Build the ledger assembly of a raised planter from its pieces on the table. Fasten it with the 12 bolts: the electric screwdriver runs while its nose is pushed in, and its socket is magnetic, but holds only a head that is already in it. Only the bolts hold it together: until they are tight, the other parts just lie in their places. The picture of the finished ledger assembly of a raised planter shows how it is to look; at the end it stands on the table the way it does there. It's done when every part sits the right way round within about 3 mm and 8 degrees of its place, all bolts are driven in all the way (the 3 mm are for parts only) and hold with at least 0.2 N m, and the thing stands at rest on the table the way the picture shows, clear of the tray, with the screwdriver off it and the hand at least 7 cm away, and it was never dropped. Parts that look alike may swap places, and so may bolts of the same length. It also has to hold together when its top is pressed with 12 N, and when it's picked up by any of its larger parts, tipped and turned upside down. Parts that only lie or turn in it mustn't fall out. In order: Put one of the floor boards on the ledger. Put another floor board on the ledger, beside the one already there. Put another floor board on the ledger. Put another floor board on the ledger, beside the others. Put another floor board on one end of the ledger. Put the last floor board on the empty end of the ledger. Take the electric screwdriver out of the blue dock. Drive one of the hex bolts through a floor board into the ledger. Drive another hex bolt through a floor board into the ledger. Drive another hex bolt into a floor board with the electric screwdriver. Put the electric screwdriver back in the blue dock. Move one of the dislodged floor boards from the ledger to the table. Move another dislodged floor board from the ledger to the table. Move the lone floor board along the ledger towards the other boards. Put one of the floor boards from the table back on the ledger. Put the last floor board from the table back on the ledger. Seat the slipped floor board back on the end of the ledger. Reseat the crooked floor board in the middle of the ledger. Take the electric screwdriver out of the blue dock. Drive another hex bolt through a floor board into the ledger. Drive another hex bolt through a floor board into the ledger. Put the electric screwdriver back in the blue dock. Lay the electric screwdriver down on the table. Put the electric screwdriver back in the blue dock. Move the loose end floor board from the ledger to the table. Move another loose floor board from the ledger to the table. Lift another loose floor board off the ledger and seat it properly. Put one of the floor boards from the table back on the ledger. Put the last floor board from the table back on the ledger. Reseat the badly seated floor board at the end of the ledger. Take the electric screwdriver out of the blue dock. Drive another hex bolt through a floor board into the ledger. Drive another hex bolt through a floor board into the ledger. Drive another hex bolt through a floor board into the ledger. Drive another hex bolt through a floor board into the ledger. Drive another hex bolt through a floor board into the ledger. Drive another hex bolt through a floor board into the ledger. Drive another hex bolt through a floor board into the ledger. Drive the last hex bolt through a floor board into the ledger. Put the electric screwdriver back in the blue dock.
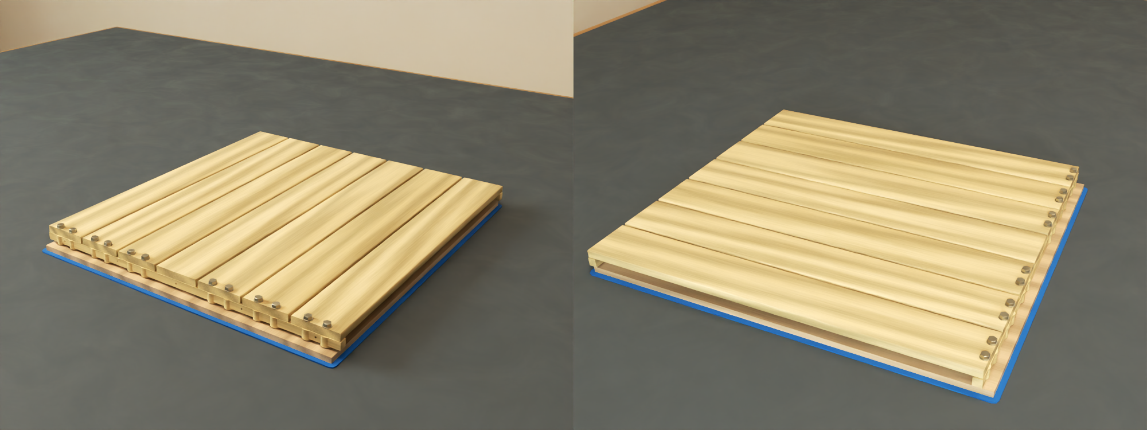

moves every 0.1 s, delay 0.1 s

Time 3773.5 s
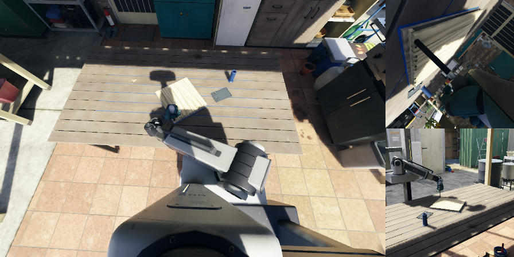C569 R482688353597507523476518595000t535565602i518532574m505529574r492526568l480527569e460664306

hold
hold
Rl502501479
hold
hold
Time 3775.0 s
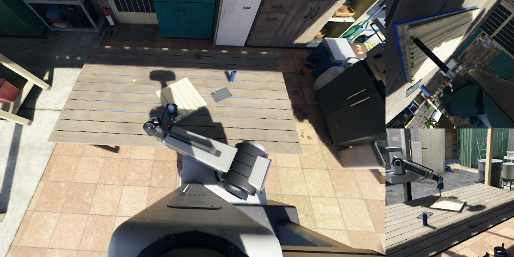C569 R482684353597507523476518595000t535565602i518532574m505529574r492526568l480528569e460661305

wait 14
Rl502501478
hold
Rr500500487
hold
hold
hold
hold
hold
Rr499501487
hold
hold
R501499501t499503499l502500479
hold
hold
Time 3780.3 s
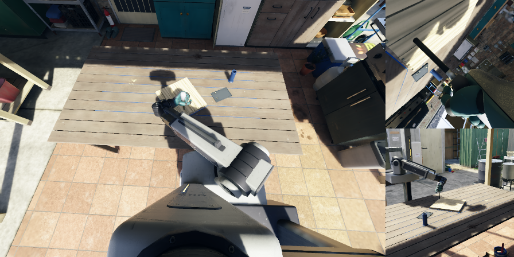C569 R504680372599507490509518598000t535565602i518532574m505529574r492526568l481527569e470659337

R539499534500511500500
R540501533500511500500
R541502531500510500500t499502499
R543502530500510500500
R544503530500511500500
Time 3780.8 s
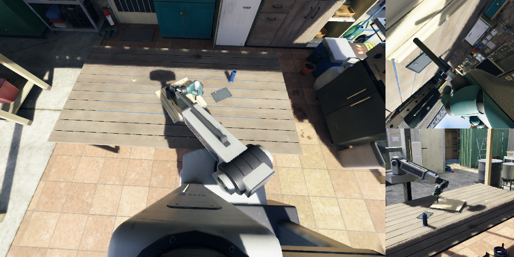C569 R526681388595506468530518594000t535565601i518532574m505529574r492526568l481527569e484660361

R544503529501511501500
R543502527501511501500r499502487
R543504525500511500500
R542507524500511500500
R537509520500511500500
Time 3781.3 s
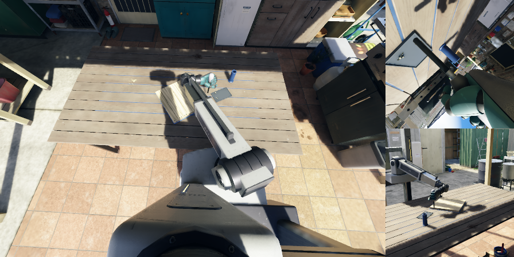C569 R548683402585506448551518584000t535565602i518532574m505529574r492526568l481527569e502663385

R531510515500510500500
R523512511501508500500
R515511508501506501500
R507506504
hold
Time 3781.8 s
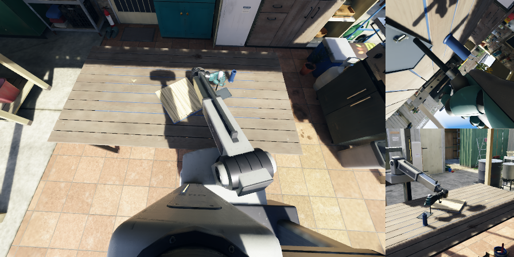C569 R561689408576506435563518575000t535565602i518532574m505529574r491526568l480527569e511668397

hold
R501499500500500500500
hold
hold
hold
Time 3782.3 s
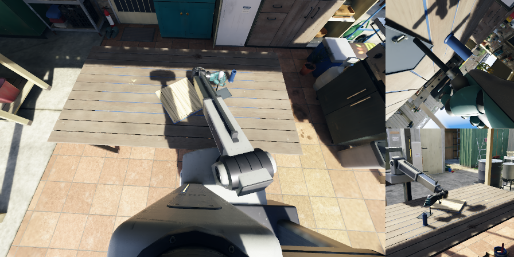C569 R561689408576505435563518575000t535565602i518532574m505529574r492526568l481527569e511668397

hold
hold
hold
Rr500502488
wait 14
Rr499502487
hold
Rt498503499
hold
hold
hold
Rr500502487
Rt499502499
hold
hold
hold
hold
hold
hold
hold
hold
hold
hold
R500500501
R500502500
R500503500
R500502500
R501501500
R501501500
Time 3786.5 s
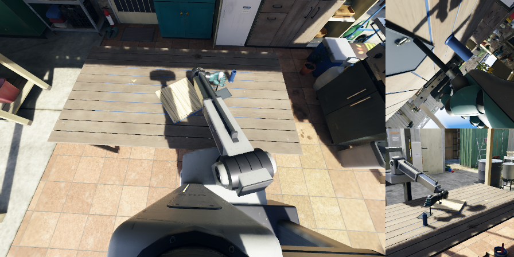C569 R560690408576505435563518575000t535565602i518532574m505529574r492526568l481527569e511669397

R501501500l502500478
R501501500
R501502500t499502498
hold
hold
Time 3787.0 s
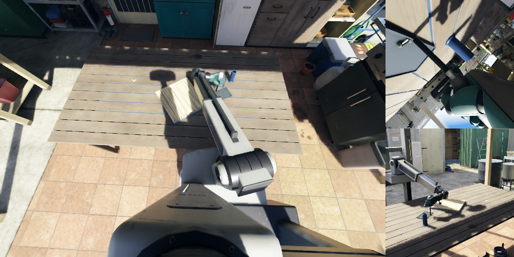C569 R561691407576506435563518575000t535566601i518532574m505529574r492526568l481527568e511670397

hold
hold
hold
Rt499501500
Rl502501479
hold
hold
hold
hold
hold
hold
Rt499502499
hold
hold
hold
hold
hold
hold
hold
Rr499502487
hold
hold
hold
hold
hold
Rl501500479
hold
hold
hold
Rr500502487l502501479
hold
hold
hold
hold
hold
hold
hold
hold
Rl502501479
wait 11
Rt499503499
R501499500
R501498501
hold
R500498501
R499499502
R499500503
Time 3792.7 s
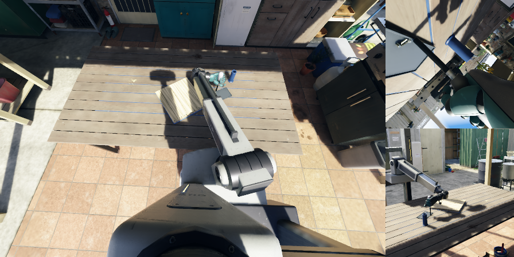C569 R560690408576505435563518575000t535565602i518532574m505529574r492526568l481527568e511669397

hold
R500499500
R499499499t498502498l501500479
hold
R500500499
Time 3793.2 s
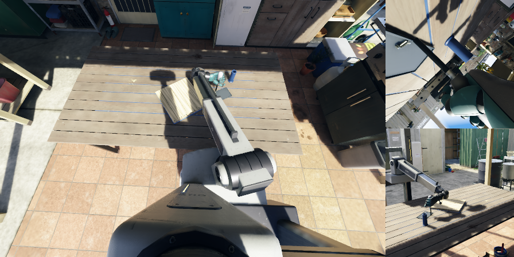C569 R560690408576505435563518575000t535565602i518532574m505529574r492526568l480527568e510670398

R501500498
R501499497l502501479
R501499496
R501499497t499502500
R501500497
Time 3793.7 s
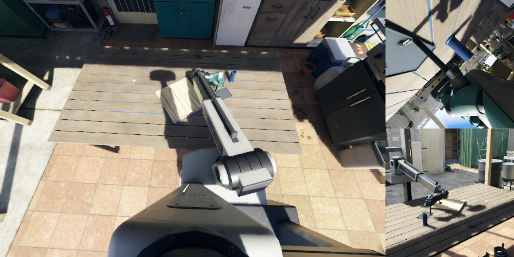C569 R560690406576505435563518575000t535566601i518532574m505529574r492526568l481527568e510669396

R500500497
R500499497t499502499
R501499497
R502500497
R502500496
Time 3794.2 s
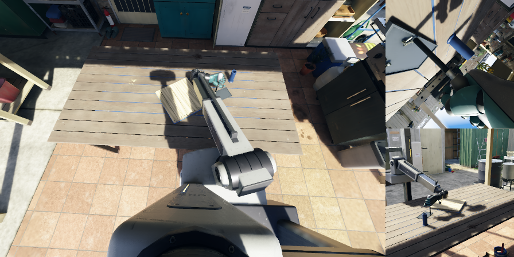C569 R559690405576505435563518575000t535565602i518532574m505529574r492526568l481527568e510669394

R501500496
R501499497t499502498
R502499497
R502500497
R502500497
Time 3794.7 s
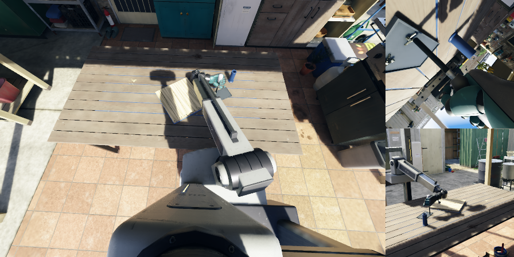C569 R560690403576505435563518575000t535565601i518532574m505529574r492526568l481527568e511669392

R502500497
R502500497
R501500498
hold
hold
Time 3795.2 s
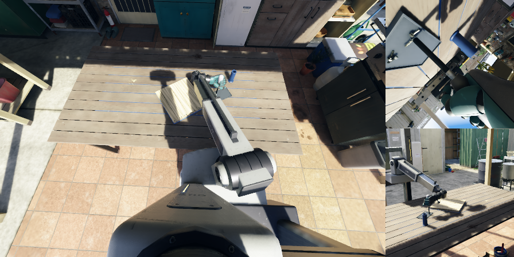C569 R560690401576506435563518575000t535565601i518532574m505529574r492526568l481527568e511669391

Rt499502500
hold
hold
hold
hold
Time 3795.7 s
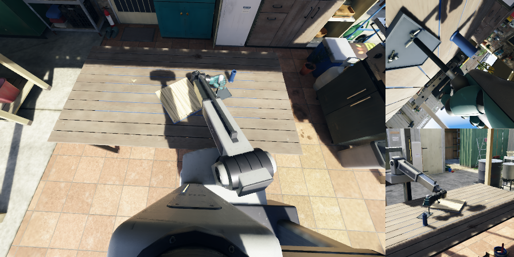C569 R560690401576506435563518575000t536565602i518532574m505529574r492526568l481527568e511669391

hold
hold
Rt498502498
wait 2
Rt499502499
hold
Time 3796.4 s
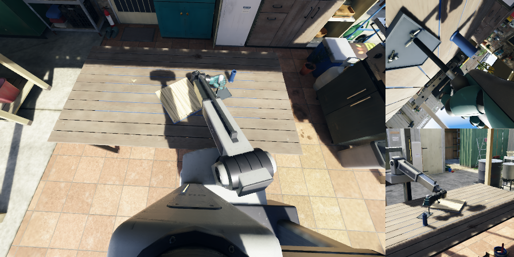C569 R560690401576506435563518575000t535565602i518532574m505529574r492526568l481527568e511669391

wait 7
Rr500502488
hold
hold
hold
hold
hold
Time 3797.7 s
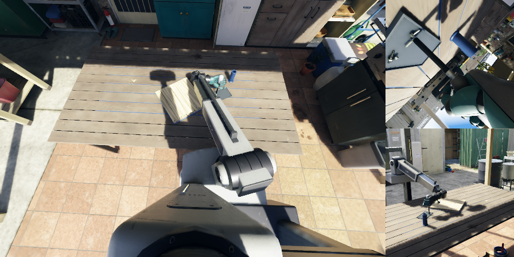C569 R560690401576506435563518575000t535565602i518532574m505529574r492526568l481527569e511669391

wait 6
Rr499501487
hold
hold
hold
hold
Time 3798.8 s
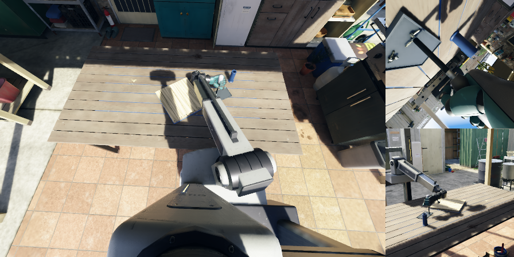C569 R560690401576506435563518575000t535565602i518532574m505529574r491526568l480527568e511669391

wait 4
Rr500502487
R501499500
R501498500
hold
R501498501
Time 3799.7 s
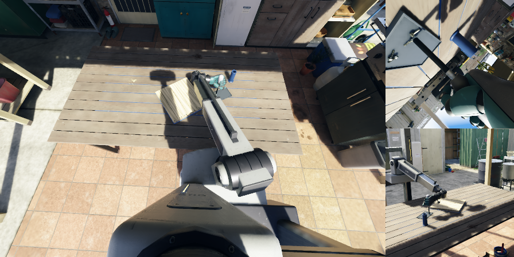C569 R560690401576505435563518575000t535565602i518532574m505529574r492526568l480527568e511669391

R502497501
R503497502
R504497503t499503499
R504497504
R504497504
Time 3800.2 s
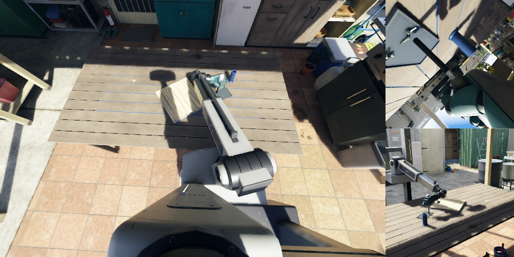C569 R561688402576505435563518575000t535565602i518532574m505529574r492526568l481527568e512668392

R504498504l502501480
hold
R501499501
hold
hold
Rt499502498
Rl501500480
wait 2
Rt499502499
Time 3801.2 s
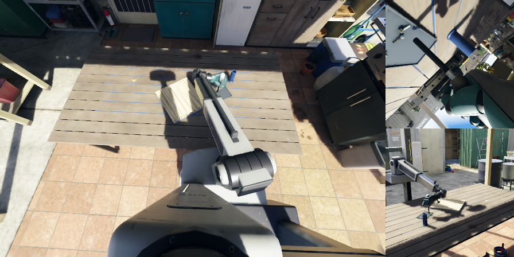C569 R562688403576505435563518575000t535565602i518532574m505529574r491526568l481527569e513667393

hold
Rl502501480
hold
hold
hold
hold
Rt499502500
hold
hold
hold
hold
hold
hold
Rt498502498
hold
hold
hold
Rt499502499
hold
hold
hold
hold
hold
Rr499501487
hold
hold
hold
hold
Rr500501487
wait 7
R502499499501501502500
R504497496504503506500
R507496492507506509500r500502487
R509496489509508512500
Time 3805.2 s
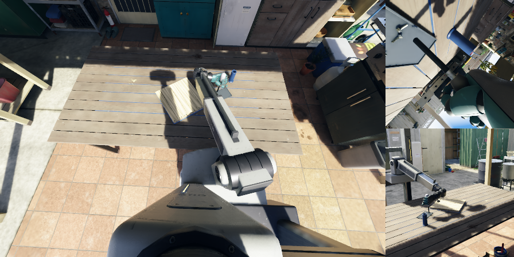C569 R564687401572514432566519573000t535565602i518532574m505529574r492526568l481527569e515663392

R509497487509509513500
R508498486510510513500
R506500486510511513500
R504501486509512513500
R503502486509513512500
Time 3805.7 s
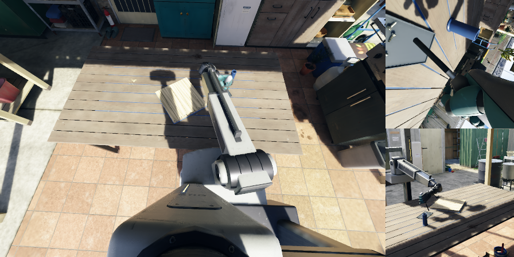C569 R566688393552541425574524563000t535565602i518532574m505529574r492526568l481527569e525651389

R502503486509513511500
R500505487509513511500
R498507487509514511500
R496507487508514511500
R494508488508514510500
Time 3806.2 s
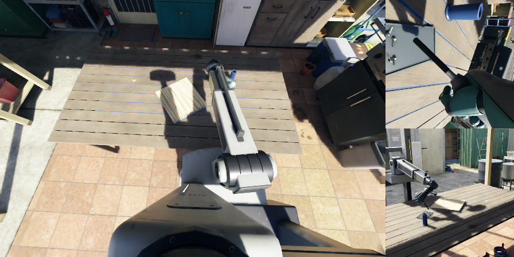C569 R564692385522561424582530548000t535565602i518532574m505529574r492526568l481527569e534645385

R493508490508515510500
R491507490507515510500
R490507490507515510500
R490507492506516509500t499503499
R488507493506516509500
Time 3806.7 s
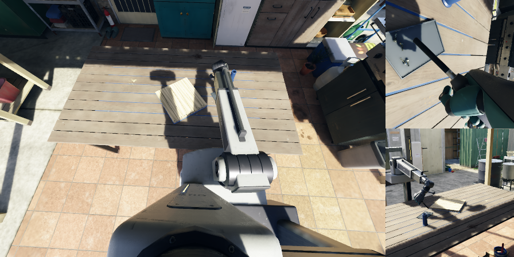C569 R558697380489572431587540528000t535565602i518532574m505529574r492526568l481527569e541642380

R487506494505516509500
R486505495505516508500
R485504497505517508500r499501487
R484503497504517508500
R484502499503517508500
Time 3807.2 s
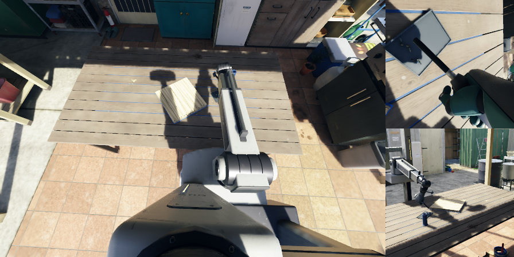C569 R548700378459573446585552505000t535566602i518532574m505529574r491526568l481527569e546642376

R484502500503517508500t499502498
R484502501503517508500
R483501501503517508500
R484500503502517508500t499502499l501500480
R485499505501517508500
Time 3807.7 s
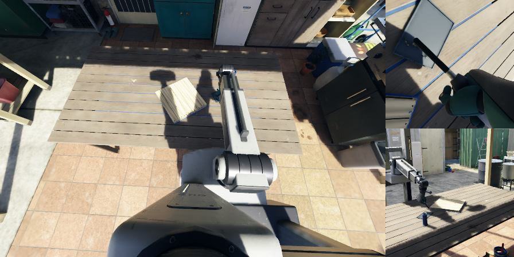C569 R537701378434567466574564482000t535566601i518532574m505529574r491526568l480527568e549642373

R486498506501517508500
R486497507501517508500r500502487
R487496507500517508500
R488495508500517508500l502501479
R488494509499517508500
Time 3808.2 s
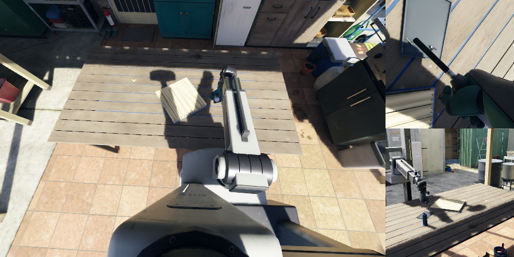C569 R529699383418556491554574461000t535566601i518532574m505529574r492526568l480527568e552643371

R489494510499517508500
R490493512499517508500
R491492513498517509500
R492491514497517509500t499502500
R493492514497516509500
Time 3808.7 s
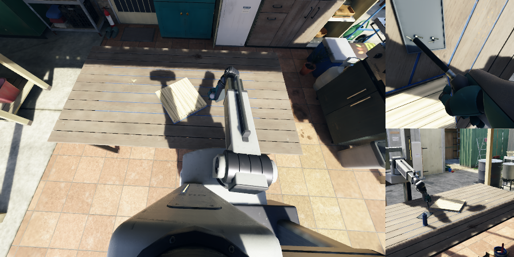C569 R522695390411542517527579445000t535565602i518532574m505529574r492526568l480527568e556644370

R495492514497516509500
R496492514497516509500l502501479
R498491513496516509500
R499490513496516509500
R500490514496515510500t498502498
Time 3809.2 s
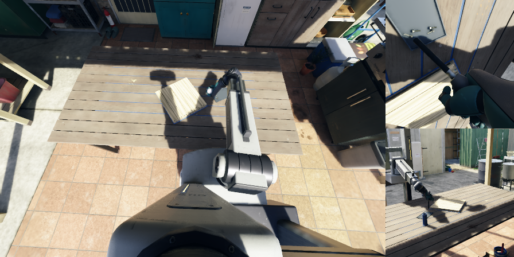C569 R520690398414529541495576436000t536565603i518532574m505529574r492526568l481527568e559645369

R502491515496515510500
R504493514495515510500
R505494514495515511500
R506495515495514511500t499502499
R508496515495514511500
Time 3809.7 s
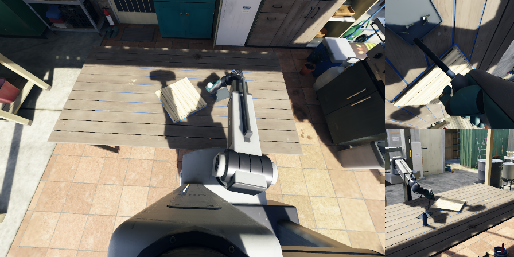C569 R522685407424518562462566435000t535565602i518532574m505529574r492526568l481527568e564648369

R510497515494514512500r500501488
R512497515494514512500
R513498514494513512500
R514500513494513512500
R515502513494513512500l502500480
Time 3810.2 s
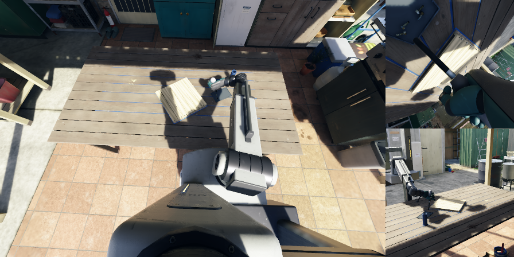C569 R529684415439510578433547442000t535565602i518532574m505529574r492526568l481527568e571655369

R515502512494512513500
R516504511494512513500
R517505510495511513500
R516507507495510512500
R513507505496508509500
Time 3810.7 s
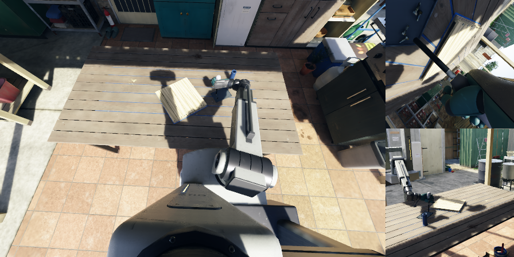C569 R538687421454505589414522454000t535565602i518532574m505529574r492526568l481527568e577664368

R507505503l501500480
R502501501499501501500
hold
hold
R501500501l502501480
hold
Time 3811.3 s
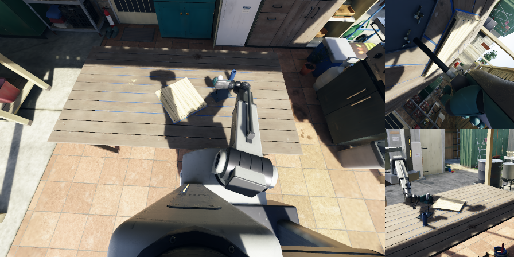C569 R540688422457505590411518457000t535565602i518532574m505529574r492526568l481527568e578666367

hold
hold
hold
hold
hold
hold
hold
hold
Rr499501488
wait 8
Rr500501488
hold
hold
R500501500
R499503499
R499504499
R499505499
R498505499
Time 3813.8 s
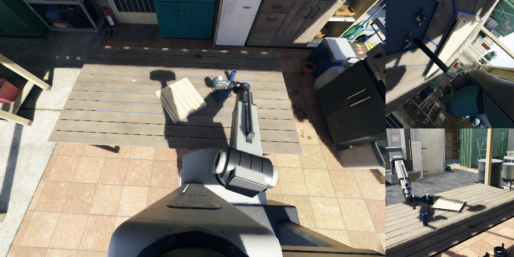C569 R539689422457505590411518457000t535565602i518532574m505529574r492526568l481527568e578668367

R497504498
R498503499
R500503500
hold
hold
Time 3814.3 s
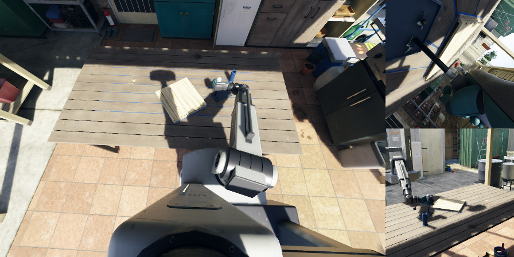C569 R538691421457505590411518457000t535565602i518532574m505529574r492526568l481527568e577669366

R500501501
hold
R500500500500500500500
hold
hold
R501500501
hold
hold
hold
Rr500502488
Rl501500480
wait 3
Rl502501480
hold
hold
Rr500501488
R500500501499500500500
R500499501
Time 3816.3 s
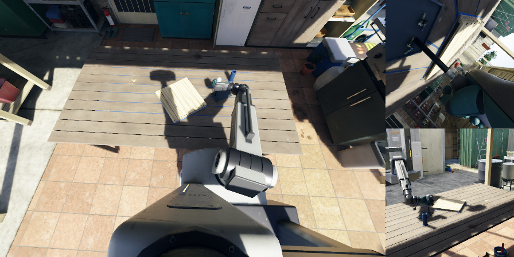C569 R538691421458505590411518457000t535565602i518532574m505529574r492526568l481527568e577669366

R501499501
R502499501
hold
R502500500
R503500501
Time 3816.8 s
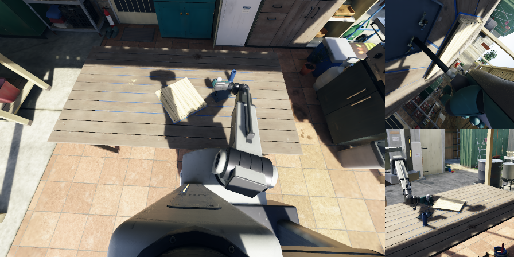C569 R539691421457505590411518457000t535565602i518532574m505529574r492526568l481527568e577669366

R504500501
R504500501
R504500501r499501488
R504499502
R503499502
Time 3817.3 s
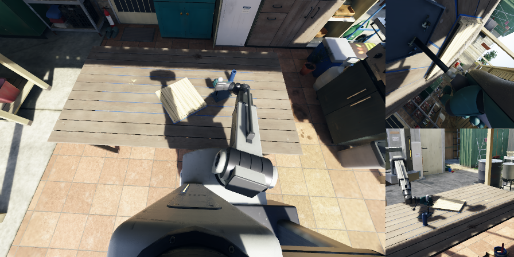C569 R541691422457505590411518457000t535565602i518532574m505529574r491526568l481527568e579669367

R503499501
R504500501
R504500501
R503500500
R502500500
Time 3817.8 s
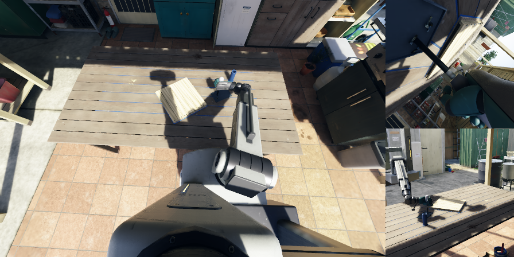C569 R543691422457505590411518457000t535565602i518532574m505529574r491526568l481527568e580669367

Rr500501488
Rt500502499
hold
hold
Rt499502499
hold
hold
hold
hold
hold
hold
Rt498502499
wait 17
Rt499503499
hold
hold
hold
hold
hold
hold
hold
hold
hold
Rt498502498
hold
hold
R501500499
R501500497t499502499
R501500497
